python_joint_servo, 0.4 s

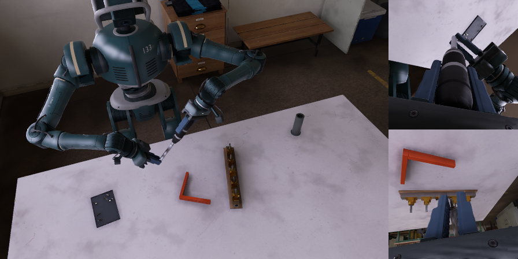R joints 60 37 -73 105 -92 61 -37, 420 -8 169, -4 63 -78, -99 -10 -3, 12. L joints 72 57 -65 117 -74 68 -96, 410 110 296, 3 -65 -76, 48 -66 58, 33. Torso joints 425. Base. Camera 1198 -37 1123, -67 16 -72, 29 96 -5
right.servo_j([1.047, 0.643, -1.268, 1.832, -1.610, 1.067, -0.653])
right.gripper.move(0.012)
left.servo_j([1.251, 0.998, -1.138, 2.036, -1.289, 1.183, -1.677])
left.gripper.move(0.033)
torso.move(0.425)
base.move(0.000, 0.000, 0.000)

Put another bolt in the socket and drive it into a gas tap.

right.servo_j([1.073, 0.710, -1.266, 1.811, -1.582, 1.142, -0.691])
right.gripper.move(0.016)
left.servo_j([1.331, 0.982, -1.154, 1.906, -1.302, 1.382, -1.731])
left.gripper.move(0.000)
